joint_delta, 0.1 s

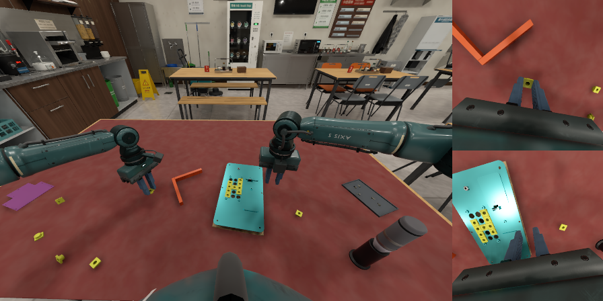R joints 94 38 -99 100 -87 83 70, 465 -149 106, 0 0 -100, -15 -99 0, 23. L joints 84 56 -95 93 97 -83 -74, 455 286 57, -15 -12 -98, -93 34 11, 19. Torso joints 321. Base. Camera 116 2 502, 79 2 -61, 2 -100 0

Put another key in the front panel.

R505528500526501505497500 L510433494494504497453493 B500500500
